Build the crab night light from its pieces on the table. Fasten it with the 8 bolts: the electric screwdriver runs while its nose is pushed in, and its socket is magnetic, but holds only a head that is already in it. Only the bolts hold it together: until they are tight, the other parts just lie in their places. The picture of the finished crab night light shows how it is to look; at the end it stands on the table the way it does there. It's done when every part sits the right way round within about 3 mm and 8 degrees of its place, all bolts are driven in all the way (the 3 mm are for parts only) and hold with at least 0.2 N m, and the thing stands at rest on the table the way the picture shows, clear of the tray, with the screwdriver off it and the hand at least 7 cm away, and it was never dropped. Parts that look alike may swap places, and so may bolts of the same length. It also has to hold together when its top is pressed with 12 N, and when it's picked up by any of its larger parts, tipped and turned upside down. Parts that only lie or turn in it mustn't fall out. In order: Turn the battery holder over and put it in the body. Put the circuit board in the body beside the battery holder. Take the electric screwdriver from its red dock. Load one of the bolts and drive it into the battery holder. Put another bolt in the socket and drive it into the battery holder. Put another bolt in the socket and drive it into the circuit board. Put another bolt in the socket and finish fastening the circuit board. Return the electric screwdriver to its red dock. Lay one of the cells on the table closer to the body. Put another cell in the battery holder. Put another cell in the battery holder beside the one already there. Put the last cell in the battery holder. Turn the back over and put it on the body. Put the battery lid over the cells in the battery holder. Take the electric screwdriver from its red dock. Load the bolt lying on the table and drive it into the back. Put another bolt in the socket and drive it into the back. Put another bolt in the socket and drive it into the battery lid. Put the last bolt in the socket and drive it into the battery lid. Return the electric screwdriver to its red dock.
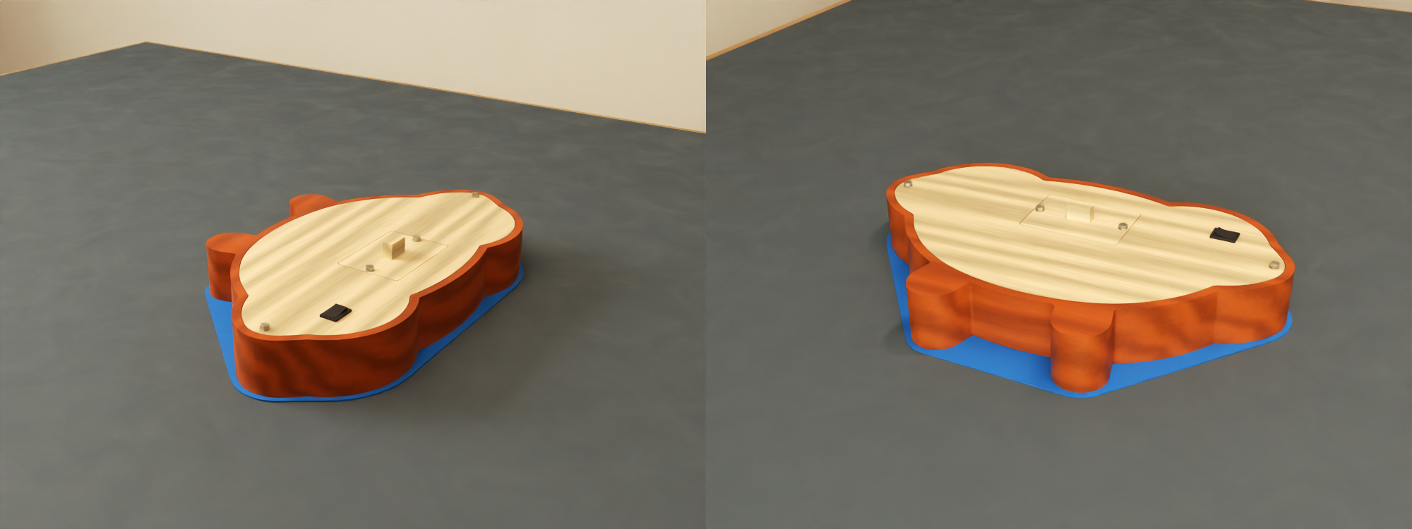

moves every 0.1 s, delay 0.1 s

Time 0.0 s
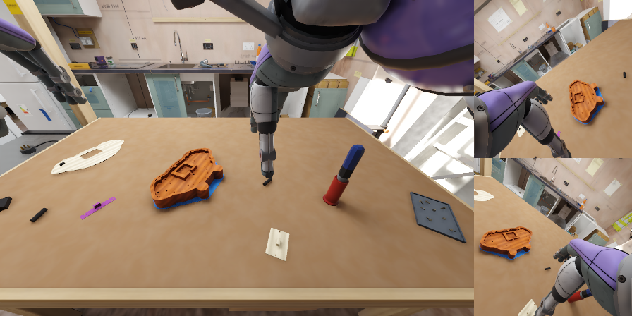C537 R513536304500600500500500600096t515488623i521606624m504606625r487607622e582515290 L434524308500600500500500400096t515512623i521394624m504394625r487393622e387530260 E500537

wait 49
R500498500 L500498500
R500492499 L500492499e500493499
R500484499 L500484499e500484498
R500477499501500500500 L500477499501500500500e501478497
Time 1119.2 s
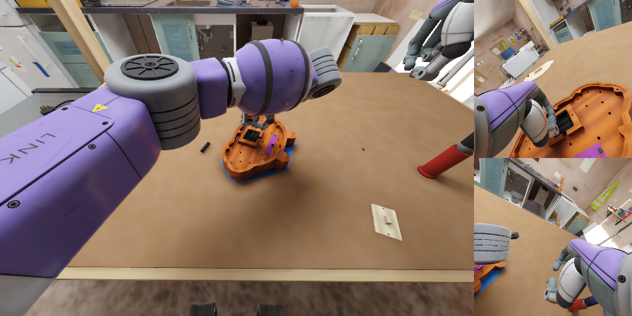C550 R574531318500600500535500594008t518531606i518563608m506543574r490540566e619517254 L514581345491600504591509460000t517460606i519448608m506456572r490459563e476530295 E500550

L500493501
hold
hold
hold
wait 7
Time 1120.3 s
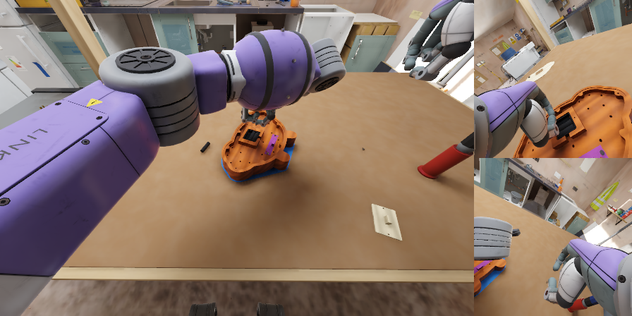C550 R574531318500600500535500594008t518531606i518563608m506543574r490540566e619517254 L514578345491600504591509460000t517460606i519448608m506456572r490459563e476528295 E500550

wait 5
R501497499e499503503 L500496499
R501489498 L500488499
R501481499 L500480500e502483496
R500474500e494490509 L500474500e504476493
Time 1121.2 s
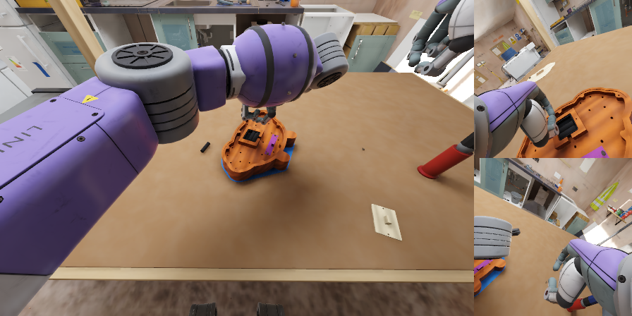C550 R574528317500600500535500594008t518531606i518563608m506543574r490540566e618518255 L514575345491600504591509460000t517460606i519448608m506456572r490459563e476527295 E500550

R499471499 L500471500501500500500e504473492
R500472500500500500500 L500471500e504474492
R500469500e493484509 L500469500e504473492
R500472500e493486509 L500471500e505475492
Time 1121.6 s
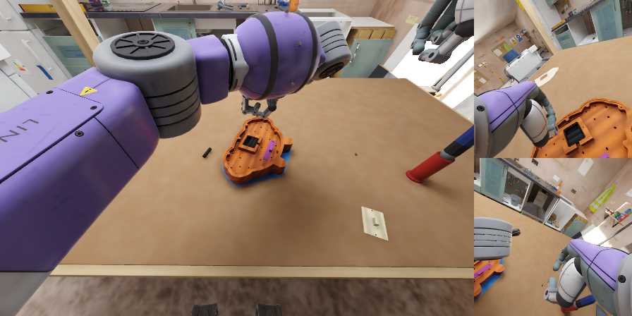C550 R571523323500600500534500594008t518531606i518563608m506543574r490540566e614519263 L511570350491600505591510461000t517460606i519448608m506456572r490459563e475524298 E500550

R500479501e496483503 L499478501e504481492
R500484501 L499485500499500500500e504487493
R500492501 L500493499e503494494
Re498500502
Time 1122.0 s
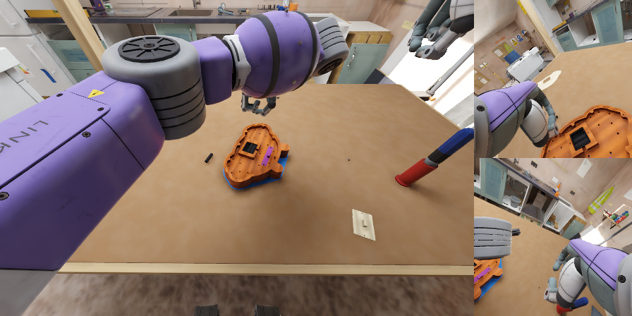C550 R571523324500600500534500594008t518531606i518563608m506543574r490540566e612520266 L511570352491600504591510460000t517460606i519448608m506456572r490459563e476524298 E500550

R500501500499500500500 L500501500e501501498
Re497503503
Le501497498
hold
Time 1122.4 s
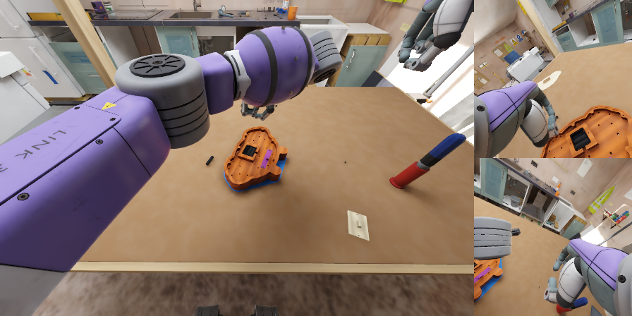C550 R576530323499600500534501594008t518531606i518563608m506543574r490540566e617527265 L516576350491600504591510461000t517460606i519448608m506456572r490459563e482530295 E500550

hold
hold
hold
L500500500
hold
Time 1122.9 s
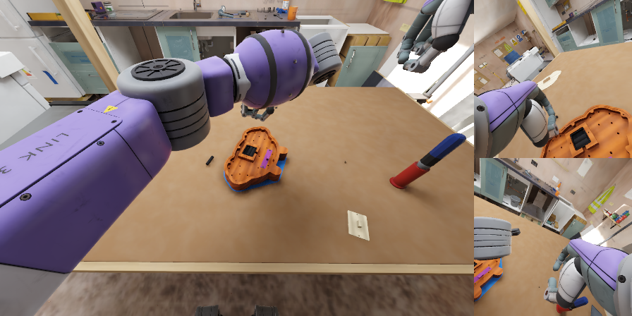C550 R576530323500600499534501594008t518531606i518563608m506543574r490540566e616528266 L516577350491600504591510461000t517460606i519448608m506456572r490459563e482531295 E500550

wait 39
R500501501t500497501i500503500 L499500500i500501499
R498503501499500503500t499491501i499509500e502498496 L496502500t501502500i500497500r500500501
R494506502498499507500t498488502i498514500 L491505499t500508500i499491500m500500501r500500502
R491510502496499510500t497488501i498512500 L481515498499500499500t500511500i498488500m500500502r500500503e473503508
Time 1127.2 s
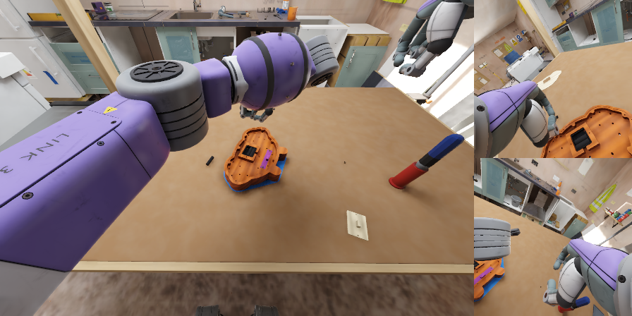C550 R575531324496600499533503594016t517525607i517569608m506543574r490540566e616529266 L514578350491600504591510461000t518461606i519446608m506456572r490460563e481532295 E500550

R489514503495498513500t499492500e503507496 L472525497499500498500
R487514504495497516500t500496500 L467527497499501498500i499495500
R486514503494498516500 L467527496499501498500e461505506
R486518503494497516500e502512497 L466531495498500498500e463500504
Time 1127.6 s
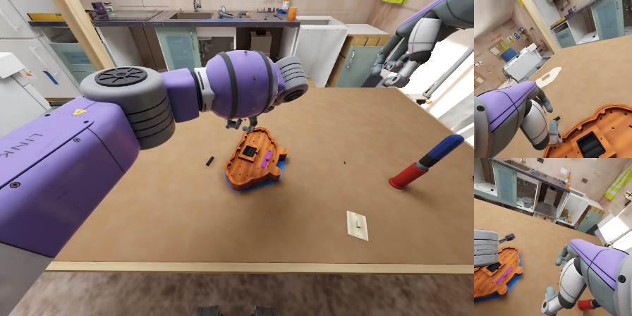C550 R569538325477597490528516595031t516515607i516578608m506543574r490540566e618531264 L503589349494600503591507460010t517471606i517435608m506456574r490460566e467534298 E500550

R486517504494497517500 L465530497498500498500
R487516504494498517500 L467529497499500498500
R487517504494498516500 L467531496499500498500e468512497
R486517504494497517500 L466531495499501498500
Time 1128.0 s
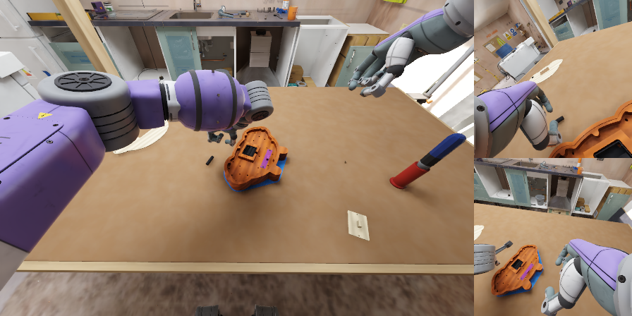C550 R562544326454587480519531593031t516515608i516578608m506543574r490540566e618536262 L488601347497600501591504459010t517471606i517435608m506456574r490460566e451536299 E500550

R485518504494497517500 L469529495499501498500
R485518505494497517500 L477527497499500498500
R486518505494497517500 L487523499
R487519505494498517500 L495519499
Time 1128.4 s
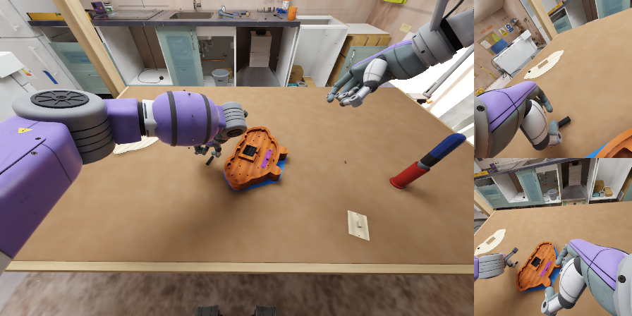C550 R556550327438573471507542591031t516515608i516578608m506543574r490540566e618542261 L477612345499600500591501459010t517471606i517435608m506456574r490459566e440542297 E500550

R486519504494498516500 L499515499
R485518504494497516500 L500508500
R485518504494497516500
R484518504494498517500
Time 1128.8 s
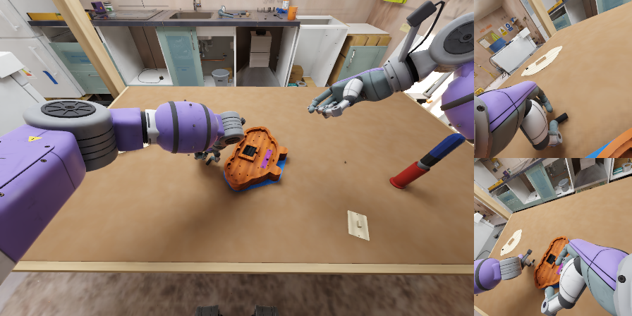C550 R548558329422549461489551585031t516515608i516578608m506543574r490540566e616549261 L476619345500600500591500459010t517471606i517435608m506456574r490459566e439545296 E500550

R484518504494498517500 L500500500
R484518504494497516500
R484519504494497516500
R483520503494498517500
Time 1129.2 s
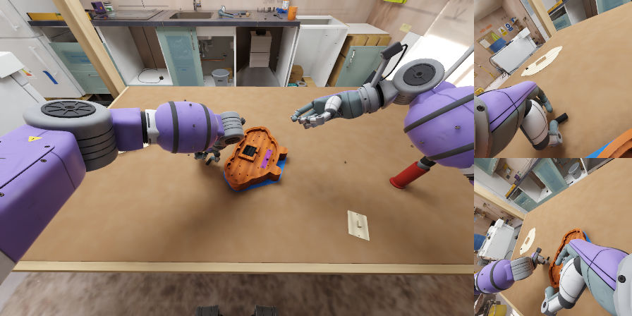C550 R541565330415525454473554580031t516515608i516578608m506543574r490540566e612559262 L476619345500600500591500459010t517471606i517435608m506456574r490459566e439545296 E500550

R483519503494498517500
R483518503494497516500
R482519503494497516500
R482519503494497516500
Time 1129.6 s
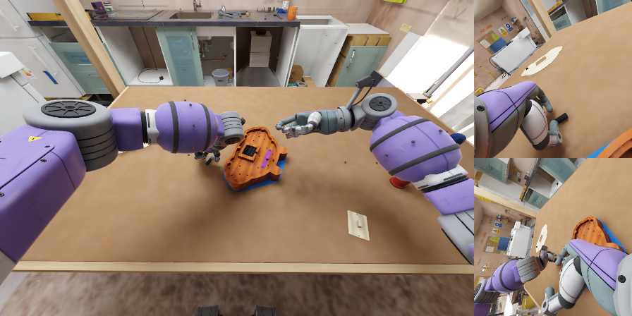C550 R533572331414499450456552573031t516515608i516578608m506543574r490540566e604569264 L476619345500600500591500459010t517471606i517435608m506456574r490459566e439545296 E500550

R483520502493497516500
R483519503493498516500
R483519504494498516500
R483518504495498515500
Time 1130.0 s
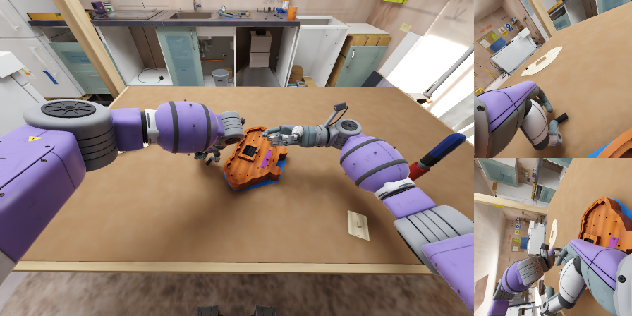C550 R527579332418476448443548567031t516515608i516578608m506543574r490540566e593579266 L476619345500600500591500459010t517471606i517435608m506456574r490459566e439545296 E500550

R485515503495498513500
R489511502496498510500
R492507500498499507500
R496503500
